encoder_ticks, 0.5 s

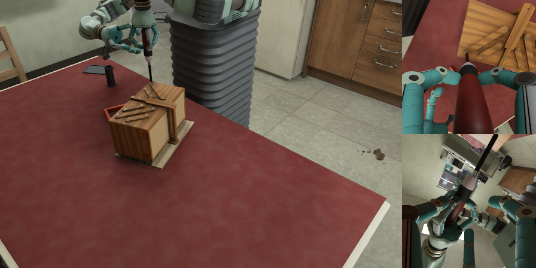R joints 58 43 -62 95 -52 69 -8, 456 -40 327, -22 97 -10, -97 -22 0, 70, tips 0 -43 147, 37 21 147, -37 21 147. L joints 97 18 -83 104 -127 124 110, 455 37 326, 4 4 -100, 39 92 5, 26, tips 0 22 132, 19 -10 132, -17 -9 132. Torso joints 410. Base. Camera 1199 1000 835, -58 -54 -61, -67 74 -1
2704,2535,1344,3130,1452,2837,1954,70,0,-43,147,37,21,147,-37,21,147,3153,2253,1109,3229,601,3458,3301,26,0,22,132,19,-10,132,-17,-9,132,410,0,0,2048

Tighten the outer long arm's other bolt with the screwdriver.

2704,2534,1344,3129,1452,2837,1953,69,0,-43,147,36,21,147,-37,22,146,3174,2270,1071,3251,655,3374,2979,11,1,9,123,-4,2,112,-1,-4,123,410,0,0,2048
